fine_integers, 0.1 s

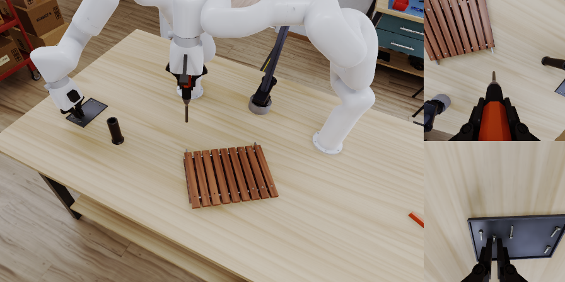R 441 -650 34, -3 18 -98, -100 7 4, 8. L 326 -206 299, -1 0 -100, 40 -92 0, 30. Camera 958 134 887, -59 -21 -78, -42 90 8
44101,-64987,3357,-20644,22199,2231,800,32646,-20550,29907,30714,6448,-112,3048

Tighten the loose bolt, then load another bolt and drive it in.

44096,-64986,2857,-20634,22210,2196,900,32642,-20548,30013,30713,6448,-114,0
